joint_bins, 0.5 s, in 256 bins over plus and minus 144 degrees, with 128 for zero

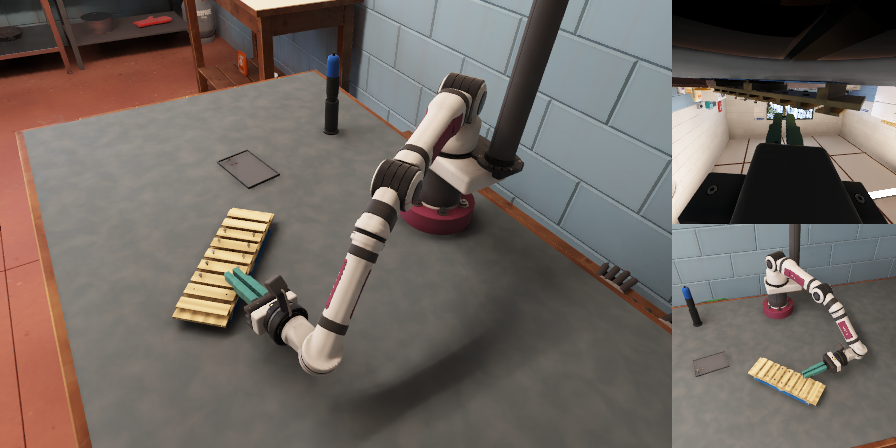R joints -28 90 44 -112 120 -82, 504 13 56, 18 -97 -14, 98 17 5, 6. Camera 667 580 685, -42 -63 -66, -85 53 4

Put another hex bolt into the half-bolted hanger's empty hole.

128 129 128 128 128 128 0
